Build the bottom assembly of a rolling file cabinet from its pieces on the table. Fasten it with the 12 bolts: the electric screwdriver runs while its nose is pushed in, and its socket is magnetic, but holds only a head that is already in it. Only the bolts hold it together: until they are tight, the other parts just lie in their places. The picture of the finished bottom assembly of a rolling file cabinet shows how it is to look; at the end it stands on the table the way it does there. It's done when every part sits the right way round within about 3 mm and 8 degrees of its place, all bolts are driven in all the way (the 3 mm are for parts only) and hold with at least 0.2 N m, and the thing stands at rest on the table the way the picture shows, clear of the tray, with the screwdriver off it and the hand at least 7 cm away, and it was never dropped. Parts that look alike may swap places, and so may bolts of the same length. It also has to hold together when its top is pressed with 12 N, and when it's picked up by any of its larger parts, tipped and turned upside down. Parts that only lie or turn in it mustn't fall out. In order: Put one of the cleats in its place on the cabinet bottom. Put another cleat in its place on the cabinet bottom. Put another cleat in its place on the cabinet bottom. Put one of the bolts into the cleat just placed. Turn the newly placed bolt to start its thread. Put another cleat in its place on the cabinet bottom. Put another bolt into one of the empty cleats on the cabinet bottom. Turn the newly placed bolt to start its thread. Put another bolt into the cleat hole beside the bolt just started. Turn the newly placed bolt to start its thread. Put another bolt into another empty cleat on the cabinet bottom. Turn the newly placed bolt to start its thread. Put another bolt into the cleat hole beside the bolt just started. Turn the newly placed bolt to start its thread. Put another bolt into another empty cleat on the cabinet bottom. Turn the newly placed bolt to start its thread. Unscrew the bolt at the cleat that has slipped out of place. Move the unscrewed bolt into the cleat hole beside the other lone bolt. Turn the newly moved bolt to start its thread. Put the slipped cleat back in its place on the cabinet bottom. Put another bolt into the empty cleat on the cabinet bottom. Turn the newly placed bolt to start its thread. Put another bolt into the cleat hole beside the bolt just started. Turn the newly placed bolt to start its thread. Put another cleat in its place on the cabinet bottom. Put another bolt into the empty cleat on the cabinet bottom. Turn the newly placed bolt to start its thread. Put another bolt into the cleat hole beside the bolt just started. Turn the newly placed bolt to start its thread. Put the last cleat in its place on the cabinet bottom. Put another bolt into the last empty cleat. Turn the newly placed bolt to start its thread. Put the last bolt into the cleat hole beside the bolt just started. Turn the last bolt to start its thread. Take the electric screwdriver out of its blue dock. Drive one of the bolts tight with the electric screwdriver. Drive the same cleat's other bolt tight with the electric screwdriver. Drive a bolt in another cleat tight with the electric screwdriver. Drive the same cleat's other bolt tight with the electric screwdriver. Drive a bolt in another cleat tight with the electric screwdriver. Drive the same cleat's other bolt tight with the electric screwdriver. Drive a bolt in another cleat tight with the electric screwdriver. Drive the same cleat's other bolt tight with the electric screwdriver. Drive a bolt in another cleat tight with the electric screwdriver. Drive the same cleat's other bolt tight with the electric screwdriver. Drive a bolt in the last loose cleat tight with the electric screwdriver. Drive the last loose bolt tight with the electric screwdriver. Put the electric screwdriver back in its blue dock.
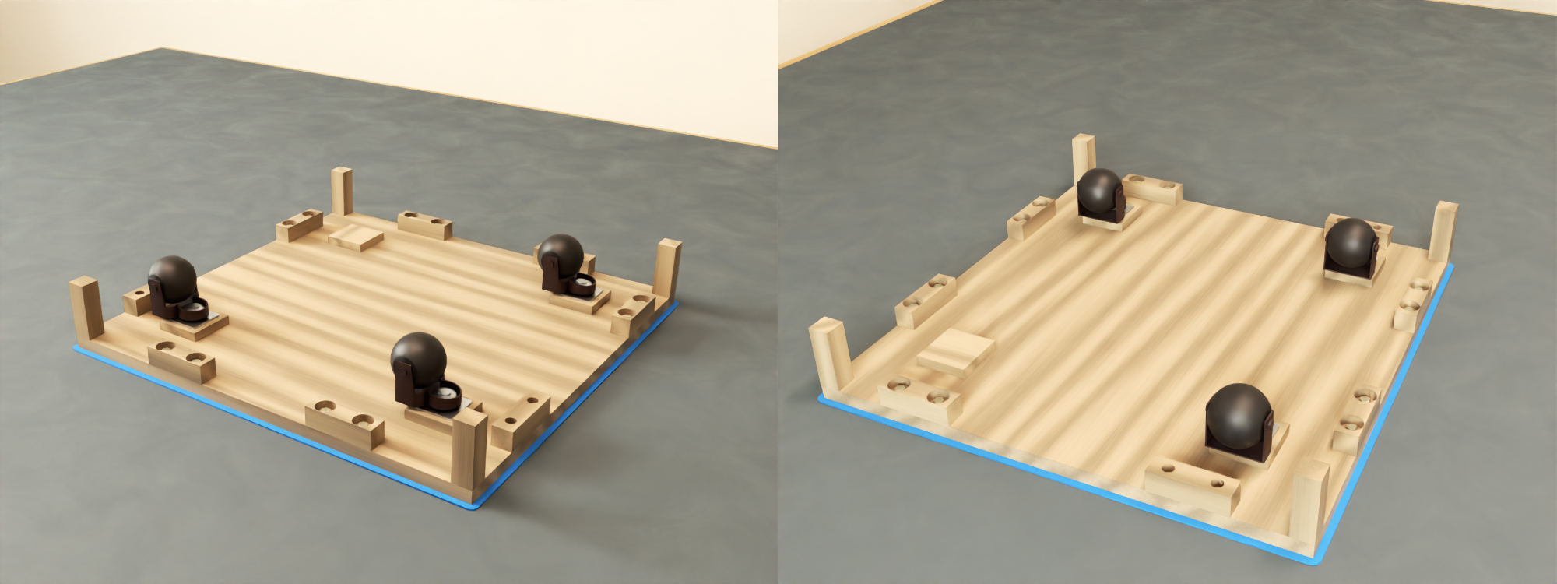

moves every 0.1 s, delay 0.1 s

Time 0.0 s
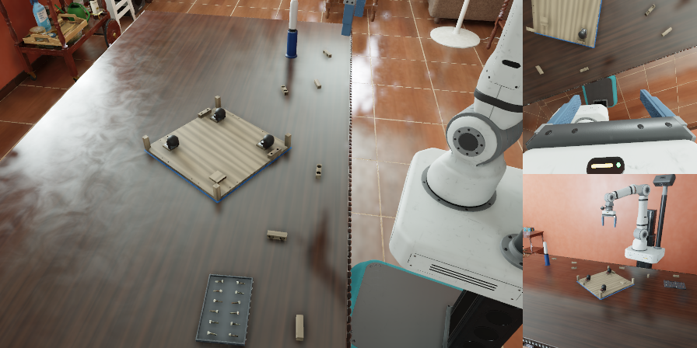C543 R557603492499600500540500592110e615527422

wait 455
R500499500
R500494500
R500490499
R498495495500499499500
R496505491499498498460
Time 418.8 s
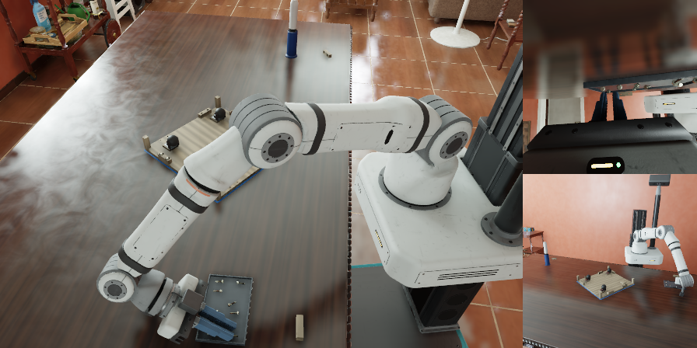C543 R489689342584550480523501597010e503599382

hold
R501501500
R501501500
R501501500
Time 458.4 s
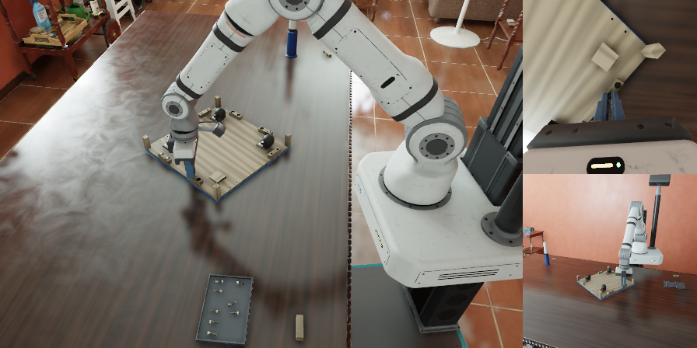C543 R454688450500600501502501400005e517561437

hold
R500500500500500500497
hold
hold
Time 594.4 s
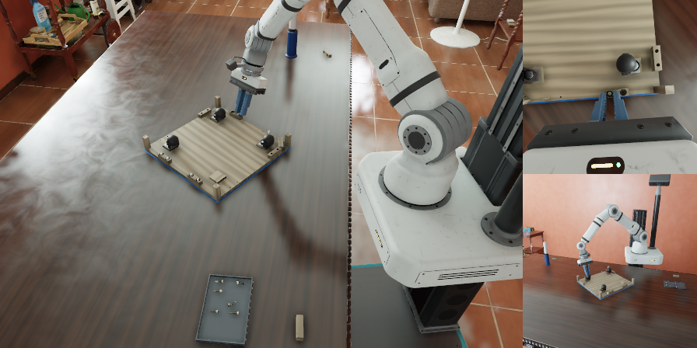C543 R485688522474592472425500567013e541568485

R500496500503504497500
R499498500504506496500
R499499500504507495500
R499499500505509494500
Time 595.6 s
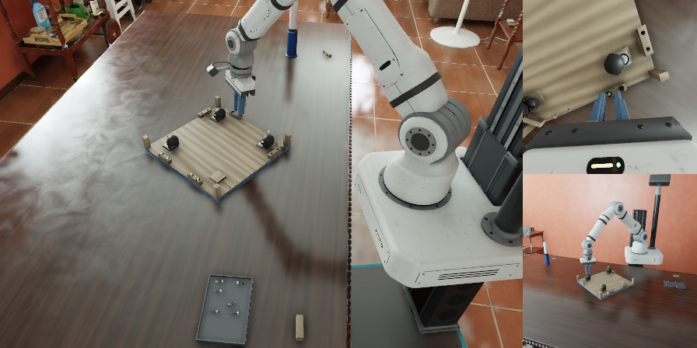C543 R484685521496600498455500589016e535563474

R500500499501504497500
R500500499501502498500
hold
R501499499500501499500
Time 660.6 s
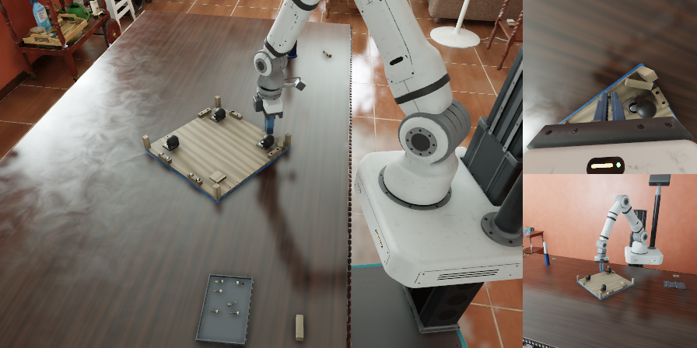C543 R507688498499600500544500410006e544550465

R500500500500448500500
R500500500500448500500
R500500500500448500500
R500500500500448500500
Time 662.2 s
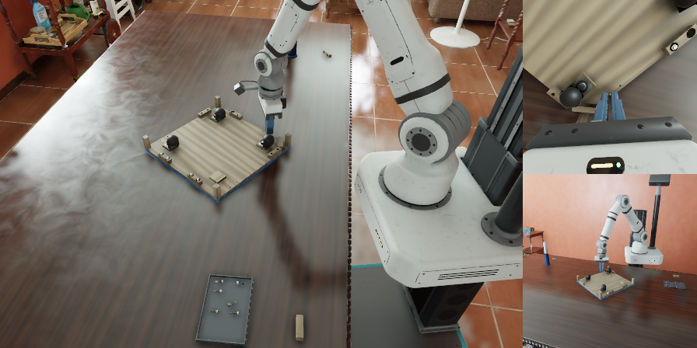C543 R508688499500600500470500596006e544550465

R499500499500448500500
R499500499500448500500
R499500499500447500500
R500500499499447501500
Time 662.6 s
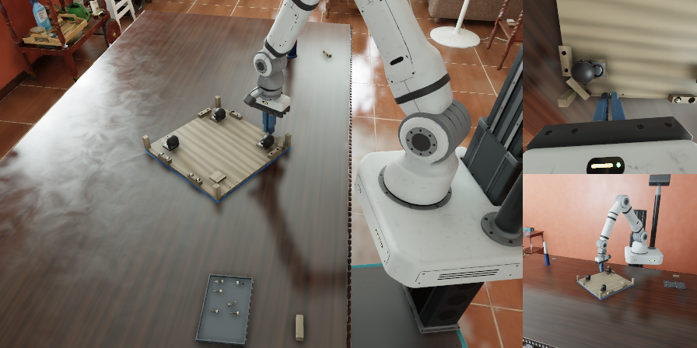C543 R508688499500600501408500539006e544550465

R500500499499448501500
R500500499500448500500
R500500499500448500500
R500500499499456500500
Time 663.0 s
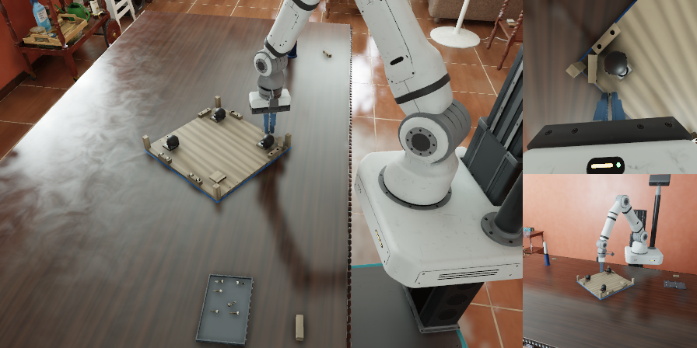C543 R507688499500600501404500472006e544550465

R500500499499476500500
hold
hold
hold
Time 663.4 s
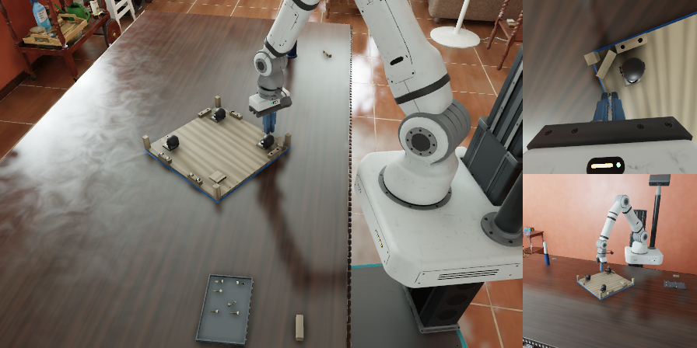C543 R507688499500600500417500444006e544550465

R500500499500500500500
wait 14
R500499499
hold
R500498500
R500497500
R500500500500500500500
hold
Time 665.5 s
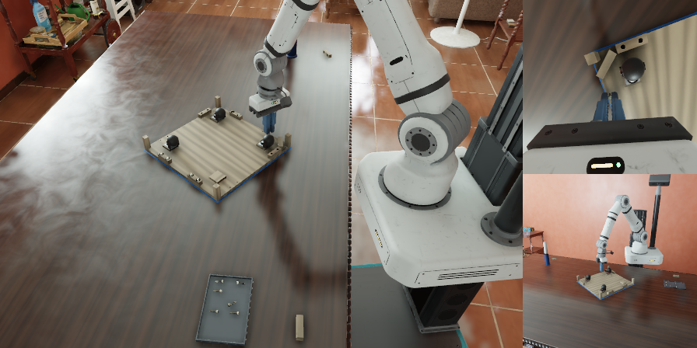C543 R507688499500600501417500444006e544550465

hold
hold
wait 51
R500500500500501500508
hold
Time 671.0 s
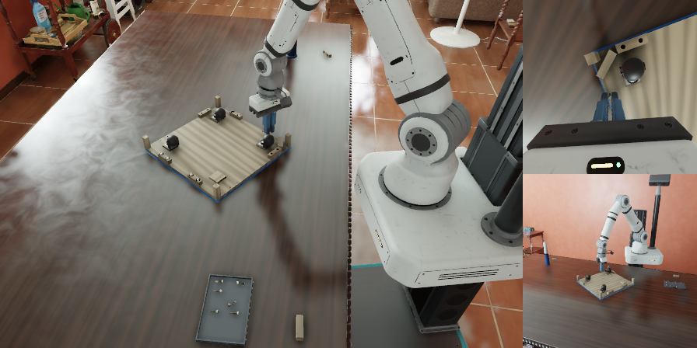C543 R507688499500600501417500444009e544550465

hold
hold
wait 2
R500500500499501500500
R500500500499517500500
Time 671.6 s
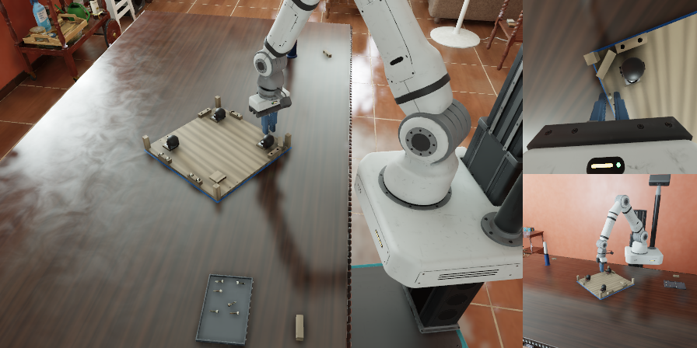C543 R507688499500600500417500445014e544550465

R500500500500538500500
R500500499501549500500
R500500499500552500500
R500500500500553500500
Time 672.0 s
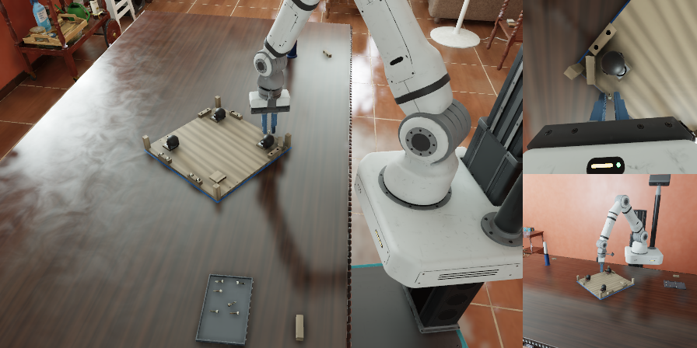C543 R507688499500600500400500506014e544550465

R500500501500553500500
R500500500500552500500
R500500500500552500500
R500500500500552500500
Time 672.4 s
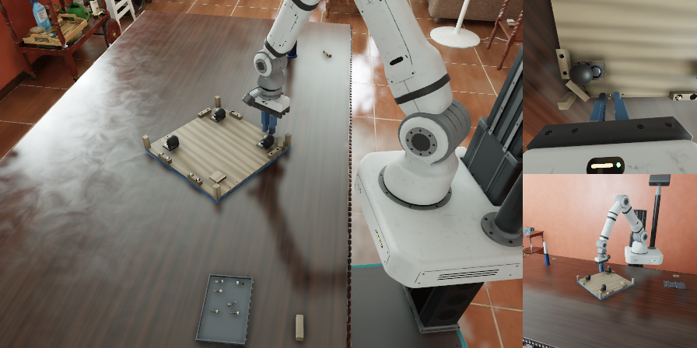C543 R508688499500600500426500568014e544550465

R500499500500552500500
R500499500500553500500
R500500500500553500500
R500500500500552500500
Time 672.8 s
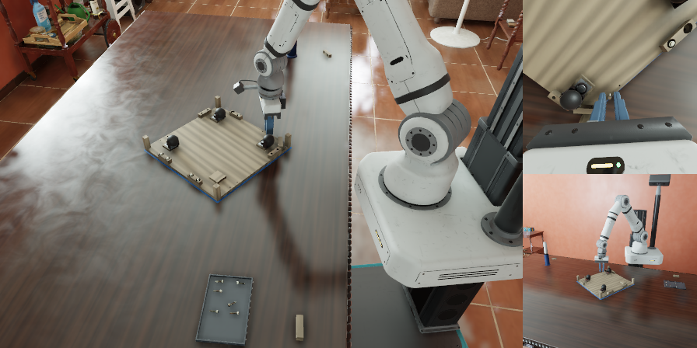C543 R508688499500600500495500600014e544550465

R500500500500552500500
R500500500500552500500
R501500500500552500500
R501500501500553500500
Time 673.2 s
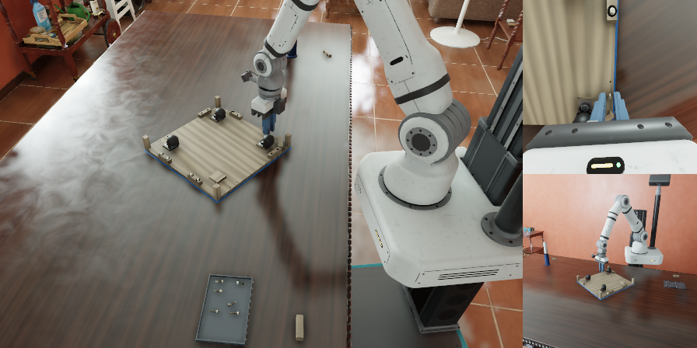C543 R508688498500600500573500568014e544550465

R500499501500553500500
R499499500500552500500
R499500499500552500500
R500500500500552500500
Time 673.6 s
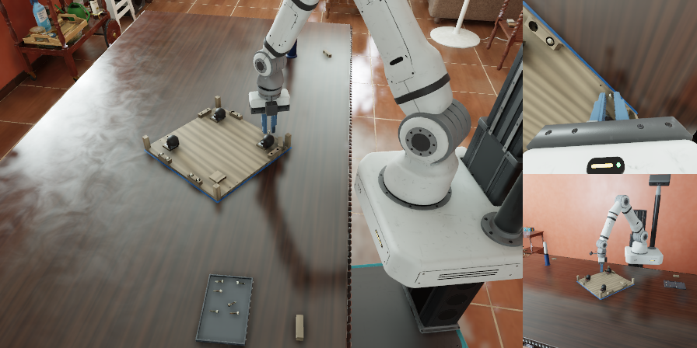C543 R507688498500600500600500497014e543550465

R501500500500552500500
R501500500500553500500
R501500499500553500500
R500500499500552501500
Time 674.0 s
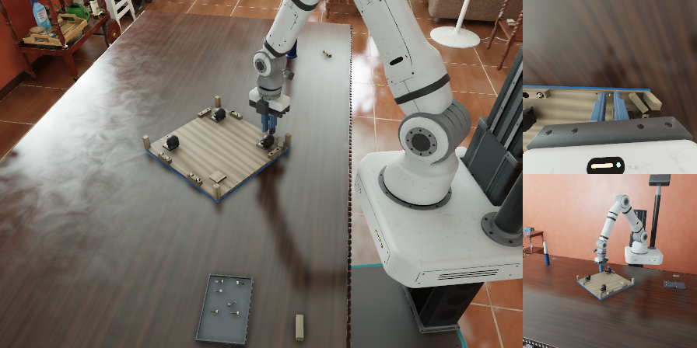C543 R507688498500600500569500428014e544550465

R500500500500552501500
R500500500500552500500
R499500500500552500500
R499500499500552500500
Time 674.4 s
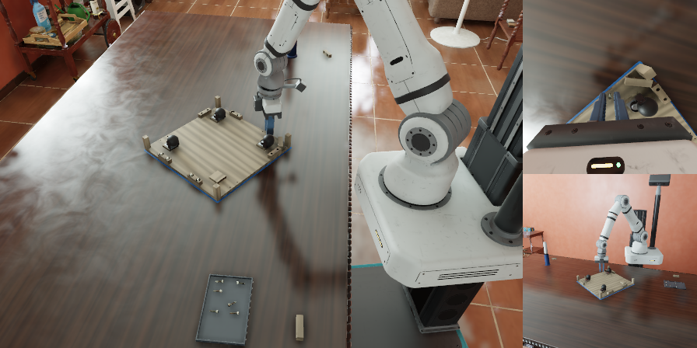C543 R507688498500600500509500400014e544550465

R500499500500551500500
R501499500500535500500
R500500500500515500500
R500500500
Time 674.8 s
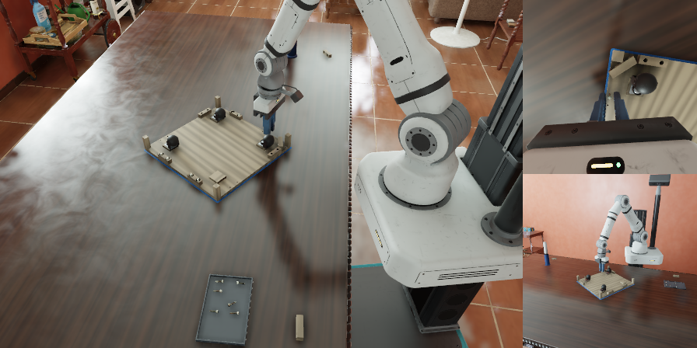C543 R507688499499600500450500413014e544550465

R500500500500500500495
hold
R500500500500499500495
R500500500500499500497
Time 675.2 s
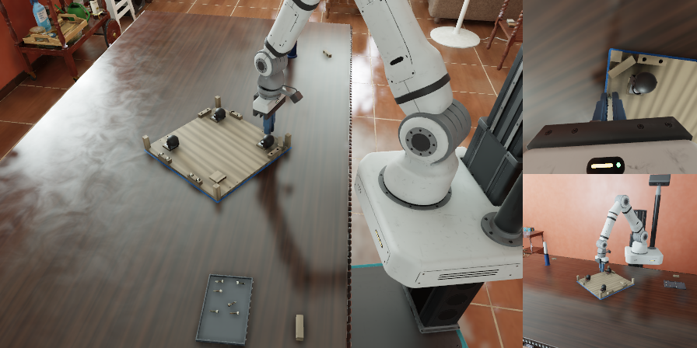C543 R507688499499600500450500413007e544550465

R500500500500500500500
R500500500500500500497
hold
R500500500500500500504
hold
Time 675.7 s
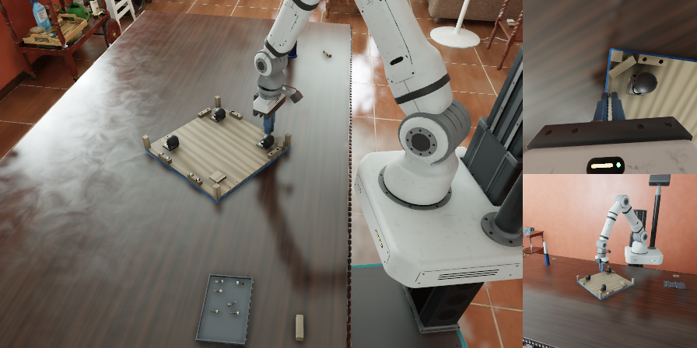C543 R507688499499600500451500413006e544550465

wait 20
R500499500
R500498500500494500500
R500498500500474500500
R500498500500456500500
R500498500500449500500
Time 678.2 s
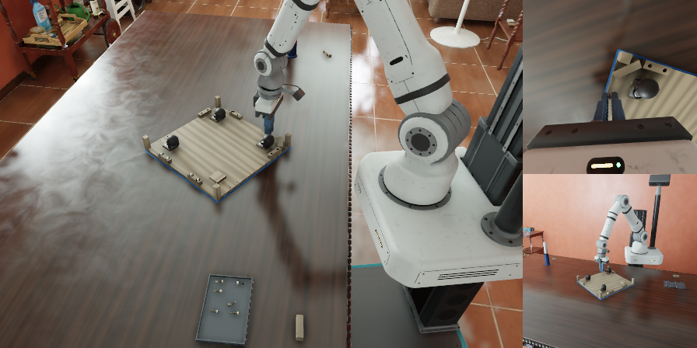C543 R507688499500600500483500401006e544550465

R500498500500448500500
R500498500500448500500
R500498500500448500500
R499498500500448501500
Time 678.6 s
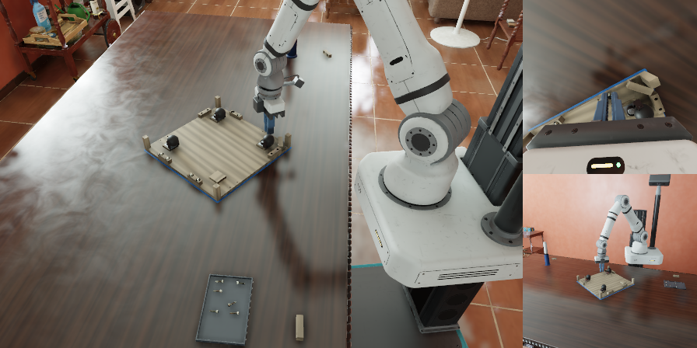C543 R507688498500600500549500413006e544550465

R499498500500448501500
R499498500500448500500
R499498499500448500500
R500498500500448500500
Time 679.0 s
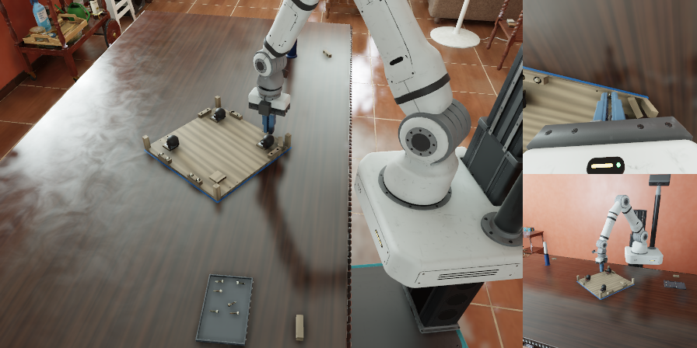C543 R507688498500600500598500481006e543550465

R500498500500448500500
R500498500500447500500
R500498500500447500500
R500498500500448500500
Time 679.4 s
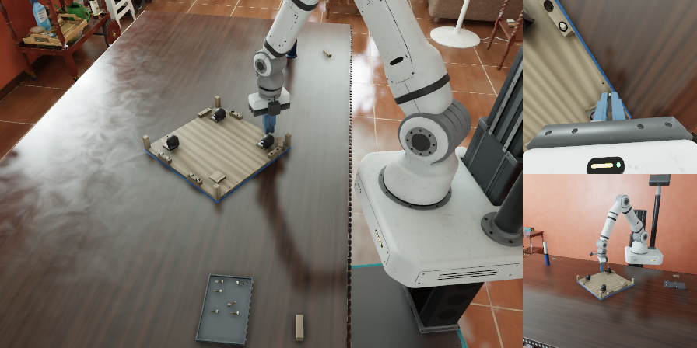C543 R508688498500600500583500555006e544550465

R500498500500448500500
R500498500500448500500
R500499501500448500500
R500500500500447500500
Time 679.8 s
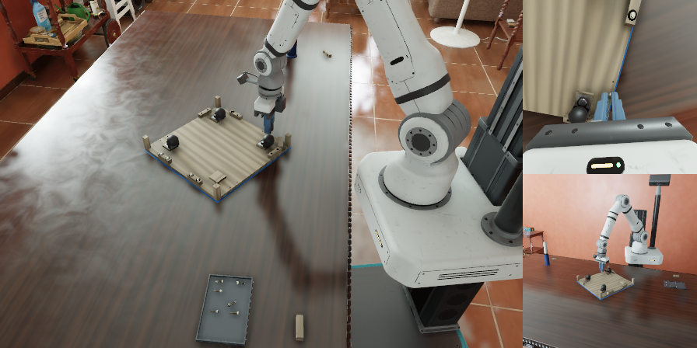C543 R508688499500600500521500598006e544550465

R500500500500447500500
R500500499500448500500
R500500500500448500500
R500500500500448500500
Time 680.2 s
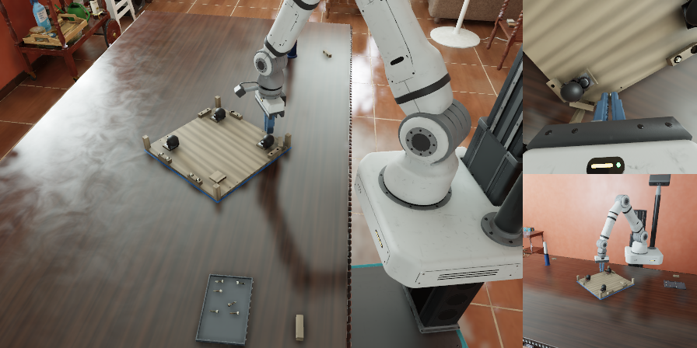C543 R508688499500600500447500585006e544550465

R500500500500448500500
R500500500500448500500
R500500500500448500500
R500500500500448500500
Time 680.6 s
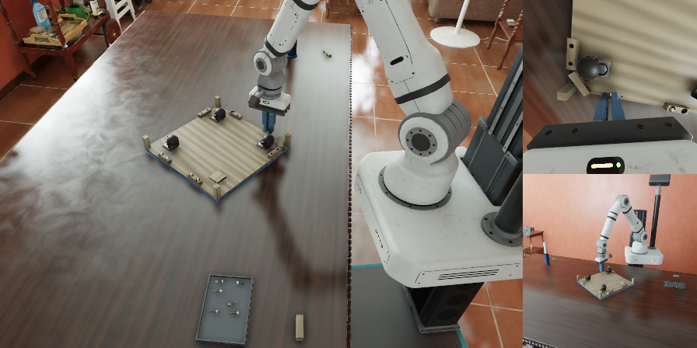C543 R507688499500600500403500524006e544550465

R500500500500448500500
R501500500500448500500
R501500500500454500500
R500500500500473500500
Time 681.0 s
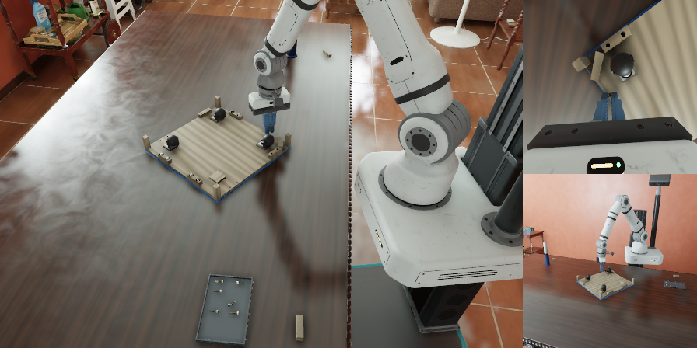C543 R507688499500600500412500452006e544550465

R500500500500491500500
hold
hold
hold
hold
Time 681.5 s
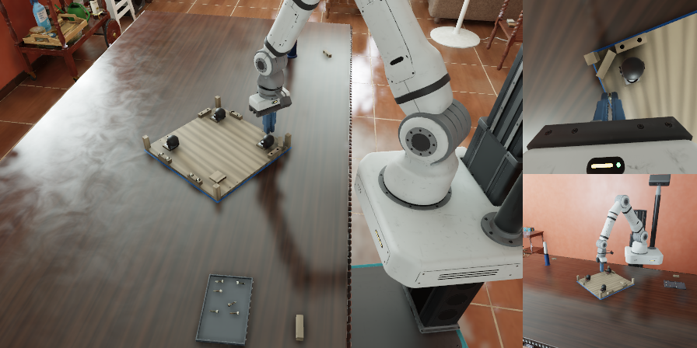C543 R507688499500600500416500445006e544550465

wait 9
R500499499
hold
R500498500
hold
R500498500
